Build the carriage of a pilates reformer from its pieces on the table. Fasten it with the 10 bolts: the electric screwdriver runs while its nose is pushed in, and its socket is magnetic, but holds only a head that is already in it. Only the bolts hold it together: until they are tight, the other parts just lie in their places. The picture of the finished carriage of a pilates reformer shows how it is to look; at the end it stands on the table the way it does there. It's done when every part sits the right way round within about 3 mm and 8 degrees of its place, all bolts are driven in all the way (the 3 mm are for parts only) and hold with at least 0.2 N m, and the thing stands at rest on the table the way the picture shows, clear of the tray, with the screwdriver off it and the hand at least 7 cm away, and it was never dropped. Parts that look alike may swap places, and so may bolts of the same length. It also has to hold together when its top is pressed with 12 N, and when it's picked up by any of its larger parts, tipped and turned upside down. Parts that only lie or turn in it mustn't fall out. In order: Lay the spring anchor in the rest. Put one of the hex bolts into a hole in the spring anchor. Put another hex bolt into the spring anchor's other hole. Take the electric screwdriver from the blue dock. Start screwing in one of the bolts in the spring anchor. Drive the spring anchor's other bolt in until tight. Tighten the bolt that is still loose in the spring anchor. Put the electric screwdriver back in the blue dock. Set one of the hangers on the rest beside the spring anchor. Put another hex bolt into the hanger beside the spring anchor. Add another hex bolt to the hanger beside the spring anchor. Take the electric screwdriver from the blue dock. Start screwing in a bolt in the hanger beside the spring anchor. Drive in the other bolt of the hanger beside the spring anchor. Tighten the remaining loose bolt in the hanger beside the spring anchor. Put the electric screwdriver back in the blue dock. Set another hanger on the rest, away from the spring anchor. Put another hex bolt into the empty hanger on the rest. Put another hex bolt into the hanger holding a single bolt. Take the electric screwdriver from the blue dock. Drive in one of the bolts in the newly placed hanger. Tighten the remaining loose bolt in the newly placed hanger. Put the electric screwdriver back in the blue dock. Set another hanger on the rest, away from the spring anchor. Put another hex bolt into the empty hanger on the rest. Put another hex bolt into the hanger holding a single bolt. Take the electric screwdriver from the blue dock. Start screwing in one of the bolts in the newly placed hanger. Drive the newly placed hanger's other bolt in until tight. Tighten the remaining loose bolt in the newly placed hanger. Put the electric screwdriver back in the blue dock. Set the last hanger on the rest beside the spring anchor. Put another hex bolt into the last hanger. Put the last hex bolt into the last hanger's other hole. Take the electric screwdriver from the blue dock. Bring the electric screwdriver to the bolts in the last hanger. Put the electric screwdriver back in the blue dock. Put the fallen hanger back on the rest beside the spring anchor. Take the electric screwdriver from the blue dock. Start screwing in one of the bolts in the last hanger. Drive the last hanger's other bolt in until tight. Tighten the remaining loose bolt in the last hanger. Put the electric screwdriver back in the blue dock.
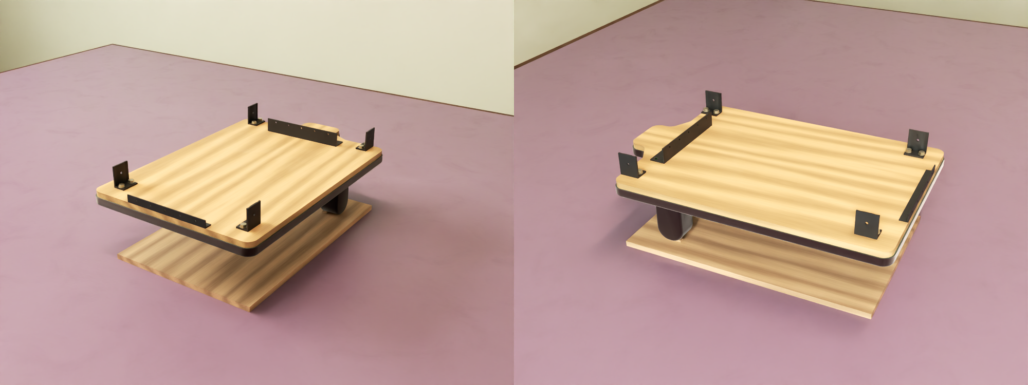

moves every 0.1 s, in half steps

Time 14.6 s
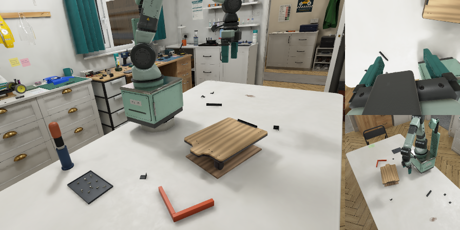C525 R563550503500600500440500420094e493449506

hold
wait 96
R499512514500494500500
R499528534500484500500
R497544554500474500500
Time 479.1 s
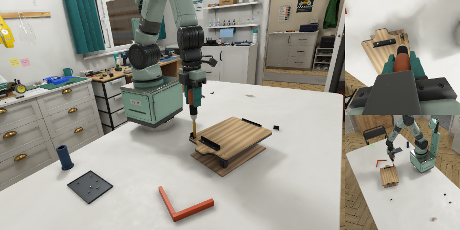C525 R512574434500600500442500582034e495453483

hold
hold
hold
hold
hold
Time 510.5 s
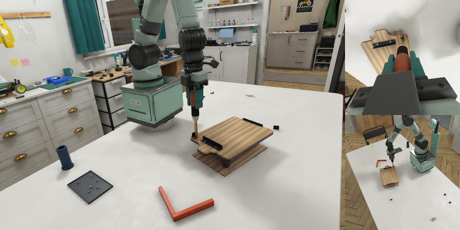C525 R514576434501600501442500582034e497454482

R498500500
R498496500
R498494500
hold
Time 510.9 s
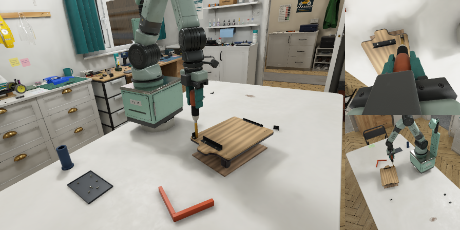C525 R514576434501600501442500582034e496453482

hold
hold
hold
hold
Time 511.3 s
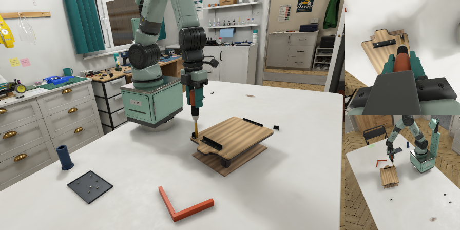C525 R514575434501600500442500582034e496453482

hold
hold
hold
hold
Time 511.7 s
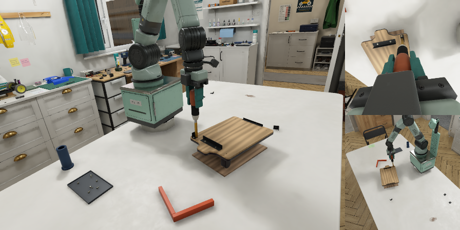C525 R514575434501600501442500582034e496453483

hold
hold
hold
hold
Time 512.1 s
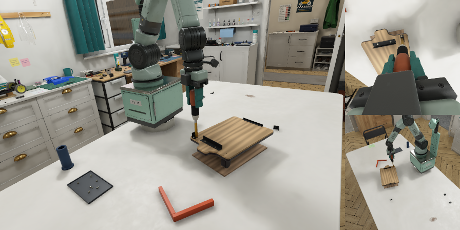C525 R514575434501600501442500582034e496453483

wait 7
R500500500
R500506500
R500512500
hold
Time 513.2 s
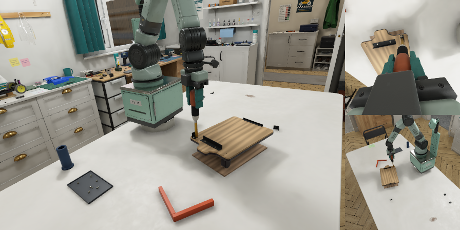C525 R514576434500600501442500582034e497454482

R498504500
R498498500
R498494500
hold
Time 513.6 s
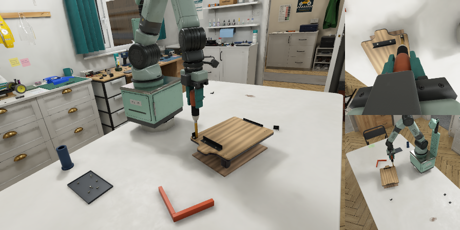C525 R514576434501600501442500582034e496453482

hold
hold
hold
hold
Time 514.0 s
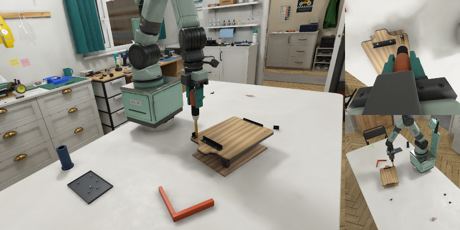C525 R514575434501600501442500582034e496453482

hold
hold
hold
hold
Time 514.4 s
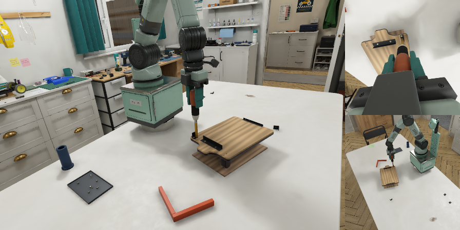C525 R514575434501600501442500582034e496453483

hold
hold
hold
hold
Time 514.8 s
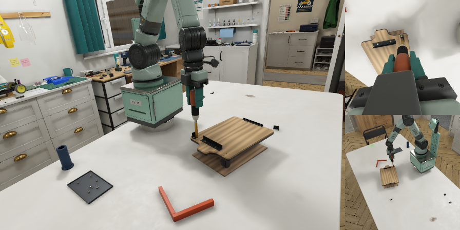C525 R514575434501600500442500582034e496453483

hold
hold
hold
hold
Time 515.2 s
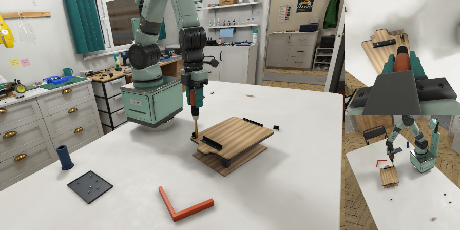C525 R514575434501600500442500582034e496453483

hold
hold
hold
hold
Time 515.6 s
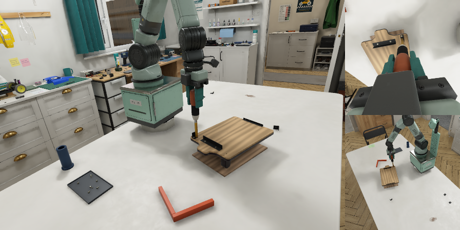C525 R514575434501600500442500582034e496453483

hold
R500498500
R500496500500498502500
R500496500500496502500
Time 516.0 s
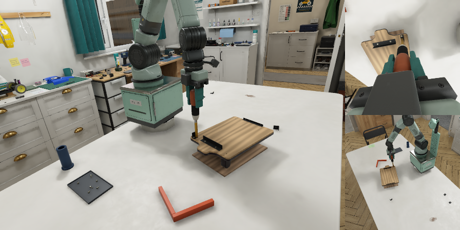C525 R514575434500600500442500581034e496453483

R498494500500496500500
hold
hold
R500498500500504502500
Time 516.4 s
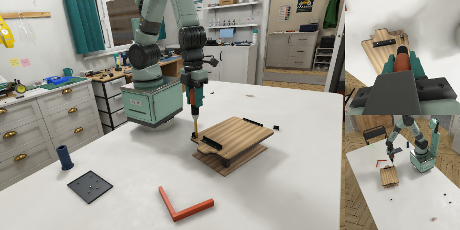C525 R514575434501600500441500580034e496453483

hold
hold
hold
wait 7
R502494500
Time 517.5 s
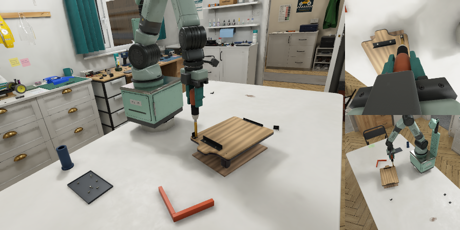C525 R514575434500600500442500581034e496453483

R502484500
R497480492
R484486474
R479496466
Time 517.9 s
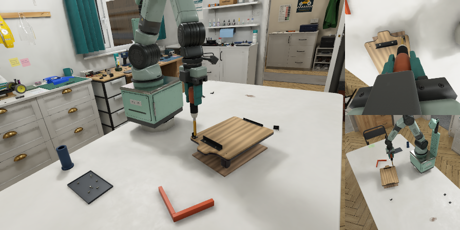C525 R512572431500600500442500582034e495453483

R486500477500502500500
hold
hold
R500498500
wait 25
R500498502
